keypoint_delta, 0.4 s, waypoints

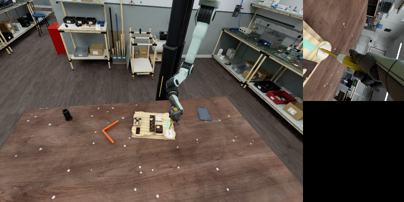R 160 660 535, -58 39 -72, 80 9 -60, 0, tips 80 114 95, 28 41 85, 7 39 70, -16 38 59. Base. Camera 1592, 6 68 73, 100 -9 0

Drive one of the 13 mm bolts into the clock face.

R500502500501502501500502501t498500501i500500497m500504499r500504499 B500500499
